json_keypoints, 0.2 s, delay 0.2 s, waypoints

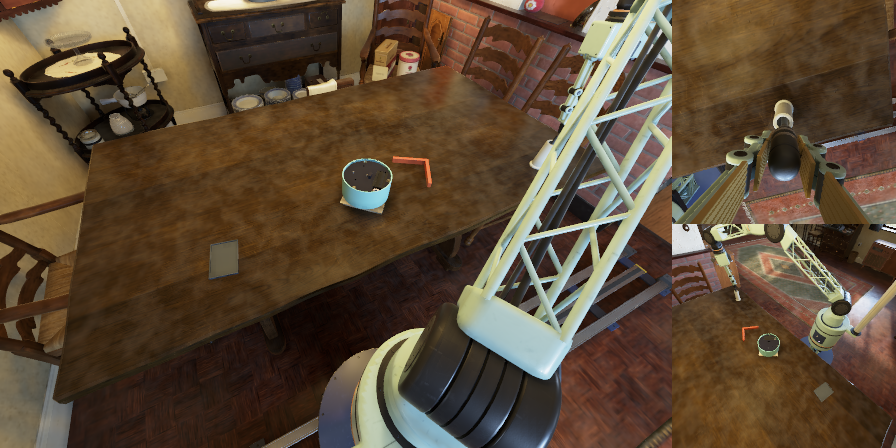R 474 -840 202, -18 7 -98, -39 -92 1, 36. Base. Camera 49 179 670, 56 -25 -79, -41 -91 0
{"arm": {"points": [495.6, -848.3, 320.1, 485.2, -814.6, 202.0, 463.2, -865.9, 202.5]}, "base": [0.0, 0.0, 0.000]}

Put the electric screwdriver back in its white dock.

{"arm": {"points": [493.7, -846.5, 291.9, 481.5, -817.4, 173.9, 463.5, -860.2, 174.3]}, "base": [0.0, -0.9, 0.000]}
